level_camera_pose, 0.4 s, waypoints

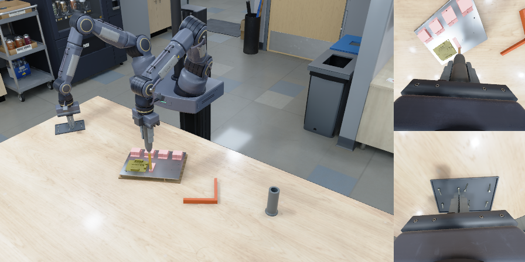R -661 992 1598, 0 100 1, -93 1 -36, 1. L -210 808 1200, -2 100 0, 72 1 -70, 31. Base. Camera 1007, -1 54 84, 100 2 0
R335748650500600501407501464001 L448702550498600500572501430031 B500500500

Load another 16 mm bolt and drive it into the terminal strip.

R335748650500600501407501464000 L448702550498600500572501430000
